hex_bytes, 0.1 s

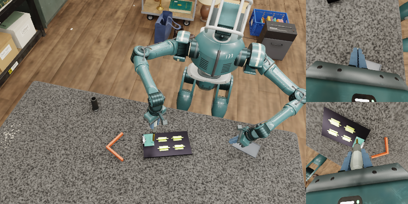R 44 1115 727, 0 100 0, -74 1 -68, 27. L 497 1287 734, -50 85 18, 45 8 89, 2. Base. Camera 1359, 3 79 62, 100 -3 0

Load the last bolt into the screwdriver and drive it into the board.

800800800800800800FF89127B08A483199A7A1F90800800800
